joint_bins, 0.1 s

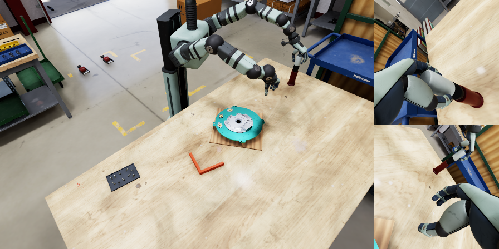R joints 127 14 -1 65 -46 -47 -48, 599 -175 177, 2 0 -100, 28 96 1, 49, tips 13 8 104, 20 71 105, 5 70 105, -8 34 55. L joints 120 22 48 64 40 -15 -43, 686 190 173, 2 -5 -100, -99 12 -2, 36, tips 13 -16 104, 20 -64 105, 6 -65 105, -8 -34 54. Torso joints 630. Base. Camera 706 -1239 983, -36 59 -72, 89 46 -7

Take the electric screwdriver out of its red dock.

128 128 128 128 128 128 128 157 128 128 128 128 128 128 128 128 128 128 128 128 127 128 128 129 127 130 129 143 128 129 128 128 127 128 128 128 128 128 128 128 128 128 128 128
